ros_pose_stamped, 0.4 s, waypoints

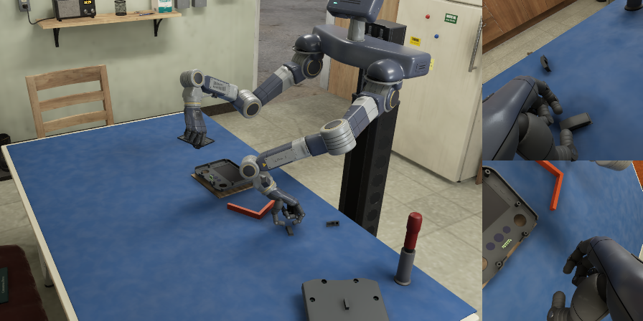R 645 -141 938, 28 -25 -93, -5 96 -28, 16, tips 17 25 107, 17 68 108, 6 44 74, -10 40 66, -21 39 59. L 488 270 773, 11 35 -93, 94 -35 -3, 13, tips 18 -27 107, 17 -66 108, 6 -43 74, -10 -40 66, -22 -39 60. Base. Camera 1356 1382 1728, -46 -76 -45, -86 51 2
right_pose: {position: {x: 0.6455, y: -0.1407, z: 0.9379}, orientation: {x: -0.045, y: 0.980, z: -0.136, w: 0.136}}
right_gripper: {position: 0.0155}
right_thumb: {thumb_x: 0.0173, thumb_y: 0.0254, thumb_z: 0.1067}
right_index: {index_x: 0.0173, index_y: 0.0682, index_z: 0.1082}
right_middle: {middle_x: 0.0058, middle_y: 0.0437, middle_z: 0.0738}
right_ring: {ring_x: -0.0096, ring_y: 0.0403, ring_z: 0.0659}
right_little: {little_x: -0.0213, little_y: 0.0391, little_z: 0.0594}
left_pose: {position: {x: 0.4878, y: 0.2703, z: 0.7727}, orientation: {x: -0.807, y: -0.560, z: -0.146, w: 0.117}}
left_gripper: {position: 0.0126}
left_thumb: {thumb_x: 0.0178, thumb_y: -0.0273, thumb_z: 0.1068}
left_index: {index_x: 0.0175, index_y: -0.0665, index_z: 0.1082}
left_middle: {middle_x: 0.0065, middle_y: -0.0433, middle_z: 0.0737}
left_ring: {ring_x: -0.0099, ring_y: -0.0402, ring_z: 0.0660}
left_little: {little_x: -0.0217, little_y: -0.0391, little_z: 0.0595}
base: {forward: 0.0000, left: 0.0000, turn_left: 0.000}

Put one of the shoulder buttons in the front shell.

right_pose: {position: {x: 0.6455, y: -0.1408, z: 0.9379}, orientation: {x: -0.045, y: 0.980, z: -0.135, w: 0.136}}
right_gripper: {position: 0.0156}
right_thumb: {thumb_x: 0.0172, thumb_y: 0.0255, thumb_z: 0.1067}
right_index: {index_x: 0.0174, index_y: 0.0689, index_z: 0.1082}
right_middle: {middle_x: 0.0057, middle_y: 0.0438, middle_z: 0.0739}
right_ring: {ring_x: -0.0097, ring_y: 0.0403, ring_z: 0.0654}
right_little: {little_x: -0.0206, little_y: 0.0393, little_z: 0.0591}
left_pose: {position: {x: 0.4880, y: 0.2706, z: 0.7578}, orientation: {x: -0.810, y: -0.557, z: -0.142, w: 0.116}}
left_gripper: {position: 0.0120}
left_thumb: {thumb_x: 0.0179, thumb_y: -0.0272, thumb_z: 0.1068}
left_index: {index_x: 0.0175, index_y: -0.0666, index_z: 0.1082}
left_middle: {middle_x: 0.0065, middle_y: -0.0433, middle_z: 0.0739}
left_ring: {ring_x: -0.0099, ring_y: -0.0403, ring_z: 0.0660}
left_little: {little_x: -0.0214, little_y: -0.0392, little_z: 0.0597}
